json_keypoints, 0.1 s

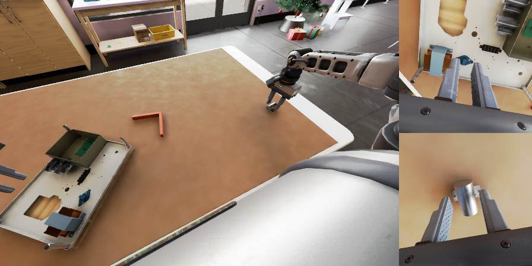R 404 -551 792, 0 -1 -100, 99 15 0, 37. L 361 301 932, 0 0 -100, 79 -62 1, 17. Base. Head -25 54. Camera 106 -31 1237, 53 -25 -81, -42 -91 0
{"right": {"points": [403.6, -550.3, 912.0, 375.6, -555.1, 792.0, 432.3, -546.7, 792.1]}, "left": {"points": [360.2, 301.4, 1052.3, 375.2, 289.5, 932.5, 346.1, 312.3, 932.2]}, "base": [0.0, 0.0, 0.000], "head": [-0.437, 0.944]}

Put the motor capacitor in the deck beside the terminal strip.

{"right": {"points": [403.4, -551.0, 901.0, 375.2, -556.1, 781.0, 431.9, -547.6, 781.0]}, "left": {"points": [359.8, 301.6, 1052.2, 374.8, 289.7, 932.3, 345.7, 312.5, 932.1]}, "head": [-0.435, 0.944]}
